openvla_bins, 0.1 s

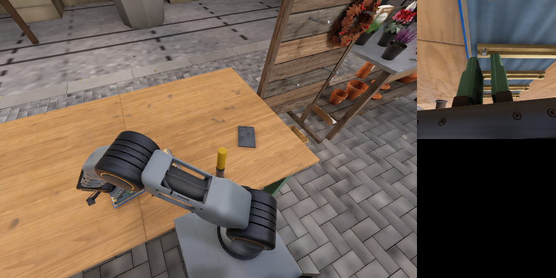R -350 211 742, 23 40 89, -74 -52 43, 13. Base. Camera 773, 0 -61 -79

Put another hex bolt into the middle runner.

140 118 135 122 122 117 60 128 128 128
